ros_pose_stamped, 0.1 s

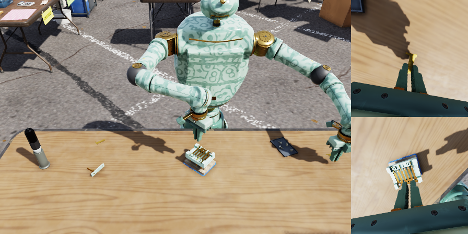R 534 -103 916, -2 2 -100, -72 -69 0, 6. L 552 512 801, 1 0 -100, -16 99 -1, 9. Base. Camera 1359 -204 1695, -78 1 -63, 1 100 0
right_pose: {position: {x: 0.5341, y: -0.1033, z: 0.9159}, orientation: {x: -0.920, y: 0.393, z: 0.015, w: 0.007}}
right_gripper: {position: 0.0063}
left_pose: {position: {x: 0.5517, y: 0.5119, z: 0.8014}, orientation: {x: -0.083, y: 0.997, z: -0.003, w: 0.005}}
left_gripper: {position: 0.0094}
base: {forward: 0.0000, left: 0.0000, turn_left: 0.000}

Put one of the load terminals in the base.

right_pose: {position: {x: 0.5399, y: -0.0886, z: 0.9244}, orientation: {x: -0.898, y: 0.439, z: 0.028, w: 0.013}}
right_gripper: {position: 0.0093}
left_pose: {position: {x: 0.5515, y: 0.4897, z: 0.8183}, orientation: {x: 0.007, y: 0.999, z: -0.009, w: 0.036}}
left_gripper: {position: 0.0000}
